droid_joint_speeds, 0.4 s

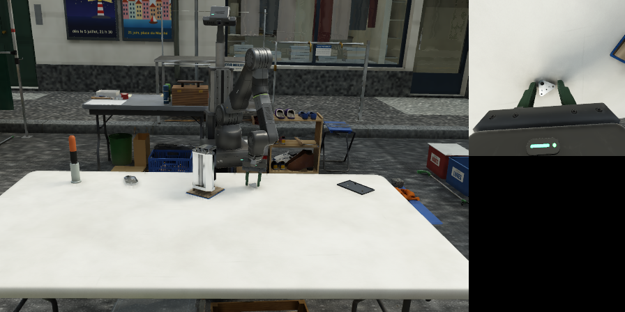R joints -12 50 102 0 36 30, 461 20 780, -13 -2 -99, -31 -95 6, 43. Torso joints 445. Base. Camera 2240 -551 1518, -92 25 -31, 25 97 2

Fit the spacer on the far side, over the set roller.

[0.00, 0.01, 0.02, -0.02, -0.05, 0.02, 0.61, 0.000, 0.000, 0.000, 0.000]
